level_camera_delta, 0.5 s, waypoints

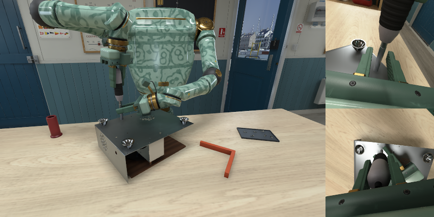R -172 109 569, -16 98 9, 51 0 86, 31. L -168 214 567, -97 25 6, 6 0 100, 28. Base. Camera 364, 0 35 94, 100 1 0

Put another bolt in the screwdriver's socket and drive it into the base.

R500499500500500501490 L500500500
